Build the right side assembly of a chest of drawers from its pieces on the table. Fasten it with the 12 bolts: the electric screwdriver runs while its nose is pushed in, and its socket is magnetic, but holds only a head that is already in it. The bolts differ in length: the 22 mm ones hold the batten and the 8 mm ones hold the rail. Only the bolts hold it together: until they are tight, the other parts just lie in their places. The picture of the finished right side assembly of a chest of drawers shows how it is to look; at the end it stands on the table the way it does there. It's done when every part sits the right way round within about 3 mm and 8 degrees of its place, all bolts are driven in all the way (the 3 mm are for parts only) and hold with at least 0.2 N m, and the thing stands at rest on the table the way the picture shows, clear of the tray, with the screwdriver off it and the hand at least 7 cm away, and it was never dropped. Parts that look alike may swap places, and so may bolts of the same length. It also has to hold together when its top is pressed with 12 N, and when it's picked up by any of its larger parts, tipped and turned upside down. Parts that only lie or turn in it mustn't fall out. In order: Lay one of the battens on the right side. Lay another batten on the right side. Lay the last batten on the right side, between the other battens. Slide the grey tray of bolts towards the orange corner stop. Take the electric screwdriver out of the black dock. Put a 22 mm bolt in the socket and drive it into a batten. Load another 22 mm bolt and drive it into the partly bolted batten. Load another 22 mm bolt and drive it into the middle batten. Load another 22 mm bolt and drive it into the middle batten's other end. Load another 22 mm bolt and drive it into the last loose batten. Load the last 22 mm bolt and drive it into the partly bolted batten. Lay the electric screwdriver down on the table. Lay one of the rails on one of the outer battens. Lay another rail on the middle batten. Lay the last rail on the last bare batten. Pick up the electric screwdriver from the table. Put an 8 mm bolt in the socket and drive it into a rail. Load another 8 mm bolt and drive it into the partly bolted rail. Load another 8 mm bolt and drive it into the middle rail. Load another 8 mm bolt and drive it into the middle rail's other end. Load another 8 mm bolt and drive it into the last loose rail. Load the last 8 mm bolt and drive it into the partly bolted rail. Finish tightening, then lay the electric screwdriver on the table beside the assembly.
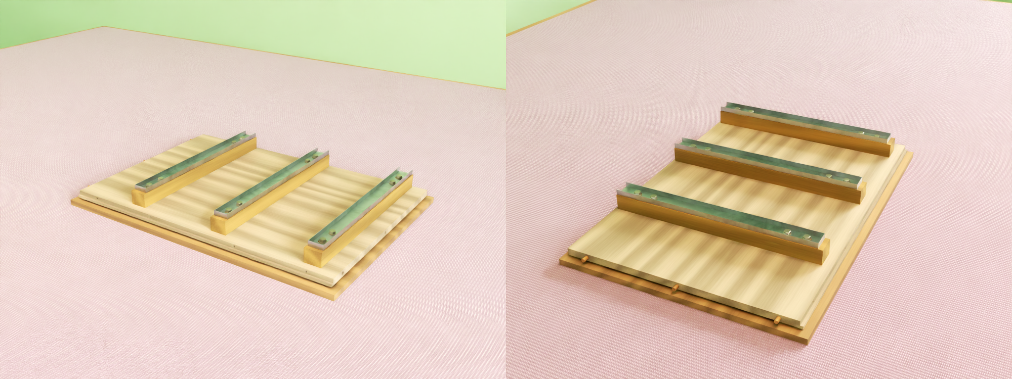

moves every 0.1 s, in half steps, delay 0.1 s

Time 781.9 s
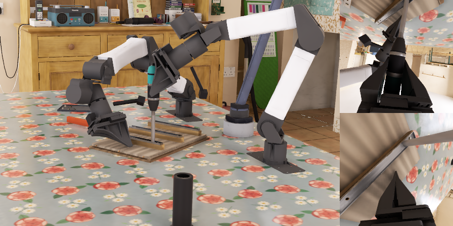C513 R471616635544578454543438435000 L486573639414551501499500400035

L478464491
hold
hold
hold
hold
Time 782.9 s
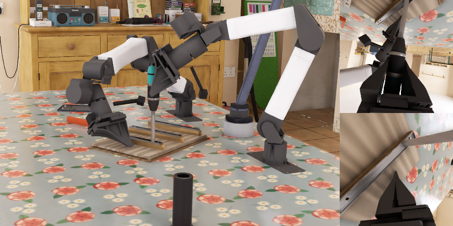C513 R471616635544578454543438435000 L486574639414551501499500400035

hold
hold
hold
hold
hold
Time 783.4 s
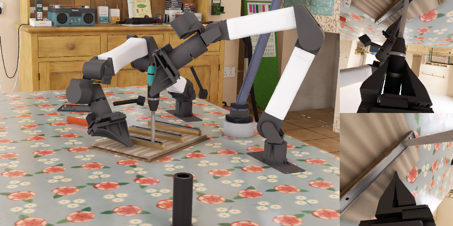C513 R471616635544578454543438435000 L486574639414551501499500400035

hold
hold
hold
hold
hold
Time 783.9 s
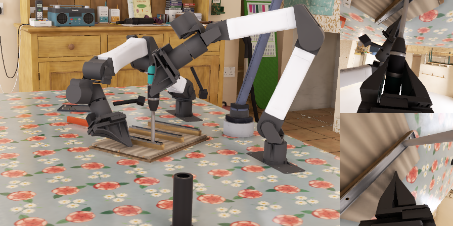C513 R471616635544578454543438435000 L486574639414551501499500400035

hold
hold
hold
hold
hold
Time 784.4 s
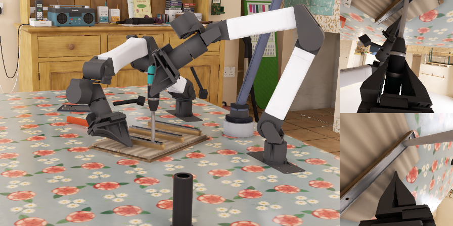C513 R471616635544578454543438435000 L486574639414551501499500400035

hold
hold
hold
hold
hold
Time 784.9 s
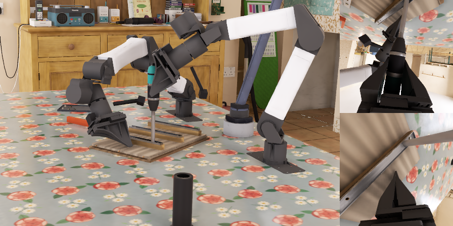C513 R471616635544578454543438435000 L486574639414551501499500400035

hold
hold
hold
hold
hold
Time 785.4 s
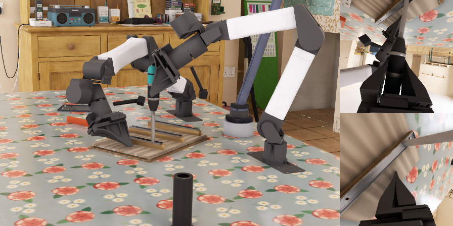C513 R471616635544578454543438435000 L486574639414551501499500400035

hold
hold
hold
hold
hold
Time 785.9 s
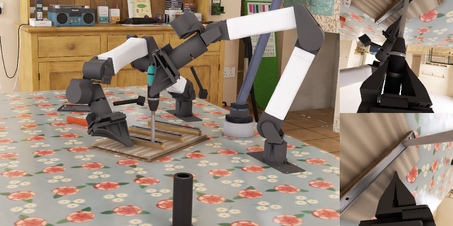C513 R471616635544578454543438435000 L486574639414551501499500400035

hold
hold
hold
hold
hold
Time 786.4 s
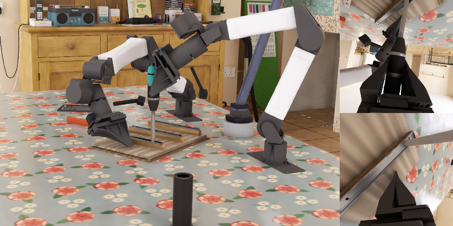C513 R471616635544578454543438435000 L486574639414551501499500400035

hold
hold
hold
hold
hold
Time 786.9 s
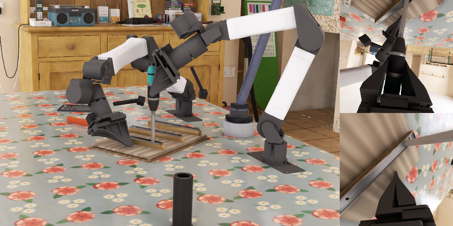C513 R471616635544578454543438435000 L486574639414551501499500400035

hold
hold
hold
hold
hold
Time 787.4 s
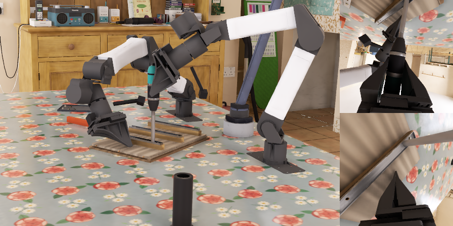C513 R471616635544578454543438435000 L486574639414551501499500400035

hold
hold
hold
hold
hold
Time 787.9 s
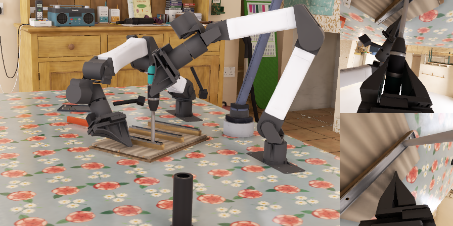C513 R471616635544578454543438435000 L486574639414551501499500400035

hold
L477462492498496519500
L478462495505496519500
L477458497508496521500
L474450500510496524500
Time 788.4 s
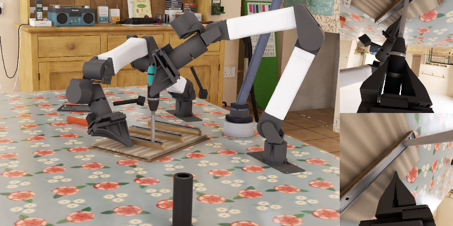C513 R471616635544578454543438435000 L486574639414551500500500400035

L471444503508496527500
L466436503509496530500
L464434502509494530500
L464434502509490530500
L464436502511486531500
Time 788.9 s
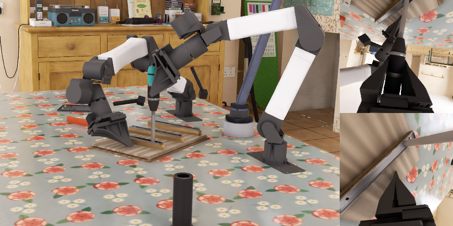C513 R471616635544578454543438435000 L486573638414550501500502400035

L465436500512482529500
L464438498512478529500
L464438498512476529500
L466438499512474529500
L467440497512474529500
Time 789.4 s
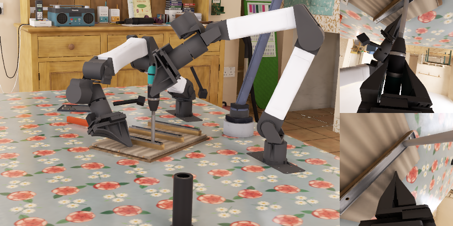C513 R471616635544578454543438435000 L486573639414551497504502400035

L467440497512474527500
L465442496511474526500
L465442496511474526500
L467442495511474526500
L468444493510474528500
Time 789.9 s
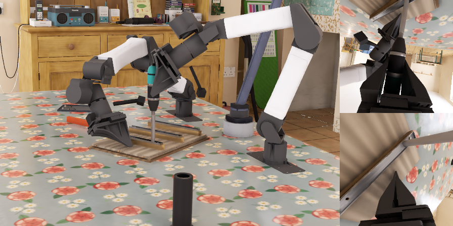C513 R471616635544578454543438435000 L486574639415552490514503401035

L470444494510474528500
L470446494510474528500
L468448493511472526500
L469448491509472525500
L469448491509472525500
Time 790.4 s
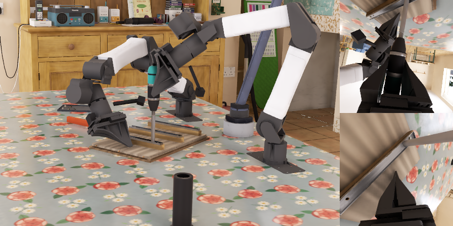C513 R471616635544578454543438435000 L486574639416552483522504403035

L472450490509472525500
L472450490508472527500
L472450490506472527500
L472450490506472527500
L470450489506472527500
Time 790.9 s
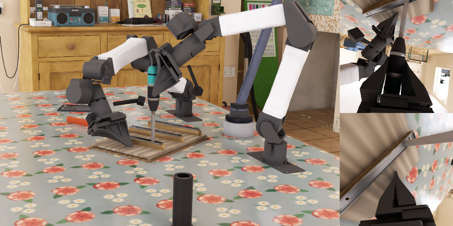C513 R471616635544578454543438435000 L486574638419553476531504405035

hold
hold
hold
hold
hold
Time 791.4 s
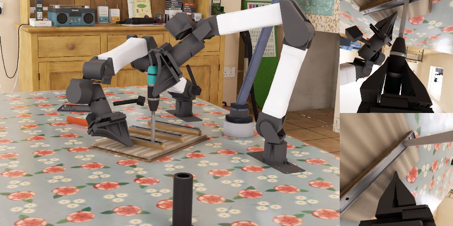C513 R471616635544578454543438435000 L486574638420553471537505407035

hold
hold
hold
hold
hold
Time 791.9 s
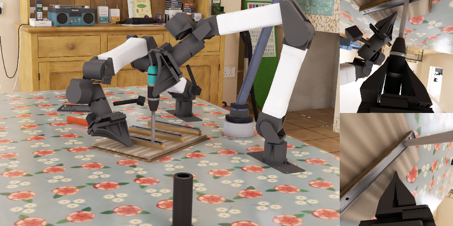C513 R471616635544578454543438435000 L486574638420553471537505407035

hold
hold
hold
hold
hold
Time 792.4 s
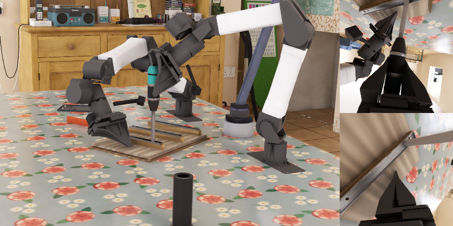C513 R471616635544578454543438435000 L486574638420553471537505407035

hold
hold
hold
hold
hold
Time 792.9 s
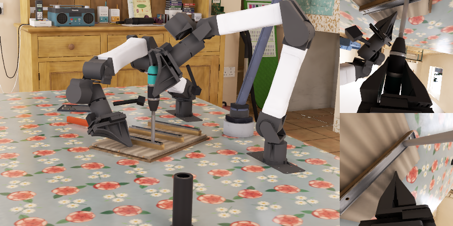C513 R471616635544578454543438435000 L486574638420553471537505407035

hold
hold
hold
hold
hold
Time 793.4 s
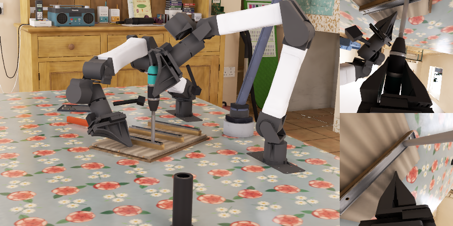C513 R471616635544578454543438434000 L486574638420553471537505407035

hold
hold
hold
hold
hold
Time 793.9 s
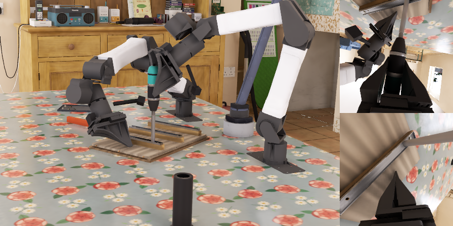C513 R471616635544578454543438434000 L486574638420553471537505407035

hold
hold
hold
hold
hold
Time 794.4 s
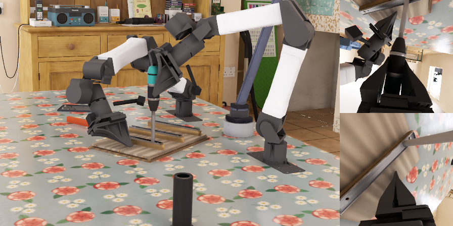C513 R471616635544578454543438434000 L486574638420553471537505407035

hold
hold
hold
hold
hold
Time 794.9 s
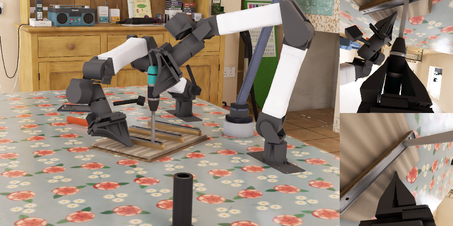C513 R471616635544578454543438434000 L486574638421553471537505407035

hold
hold
hold
hold
hold
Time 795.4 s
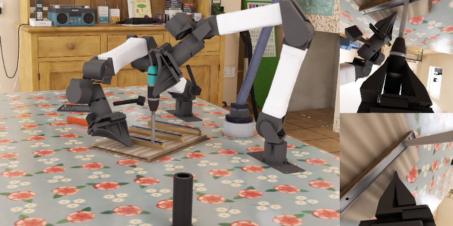C513 R471616635544578454543438434000 L486574638421553471537505407035

hold
hold
hold
hold
hold
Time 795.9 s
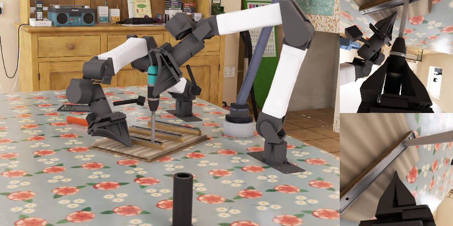C513 R471616635544578454543438434000 L486574638421553471537505407035

hold
hold
hold
hold
hold
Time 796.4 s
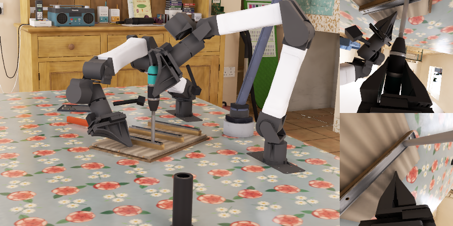C513 R471616635544578454543438434000 L486574638421553471538505407035

L471450492504488526500
L471450492504484526500
L471452492504480526500
L471454492502476525500
L472454488502472525500
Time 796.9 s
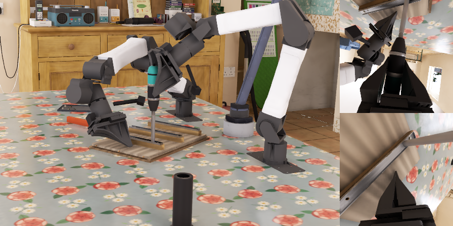C513 R471616635544578454543438434000 L486574638421554470538505408035

L473456486502472525500
L474456485502470525500
L476456485502470525500
L476456485502470525500
L477458484501470524500
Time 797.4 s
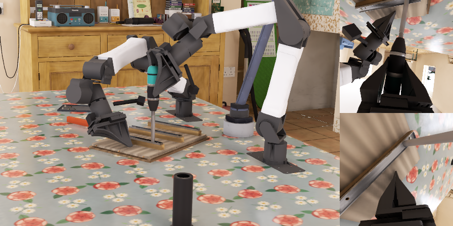C513 R471616635544578454543438434000 L486575638424554464545505411035

L477458484500470526500
L477458484500470526500
L477458482498472525500
L477458482498470525500
L477460482498472525500
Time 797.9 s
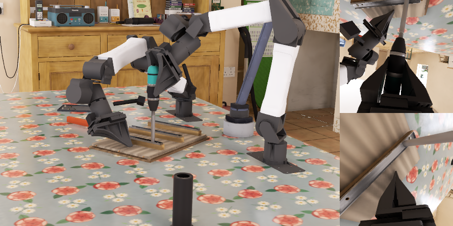C513 R471616635544578454543438434000 L486575638428555458553505416035

L477460482496470524500
L478460480496472524500
L478458480496472524500
L481458479494472524500
L481460479494472524500
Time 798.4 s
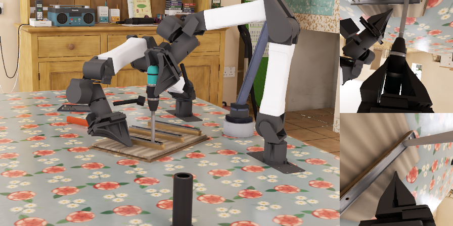C513 R471616635544578454543438434000 L486576638432556452560505421035

L480460476492472525500
L480460476492472525500
L480460476490474524500
hold
hold
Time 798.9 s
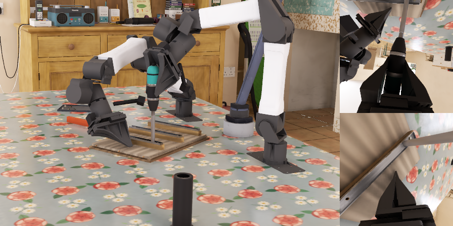C513 R471616635544578454543438434000 L487576638437557447567505426035

hold
L479458478490486524500
hold
hold
hold
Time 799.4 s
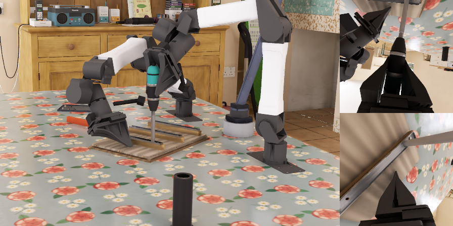C513 R471616635544578454543438434000 L487576637439557445570505428035

hold
hold
hold
hold
hold
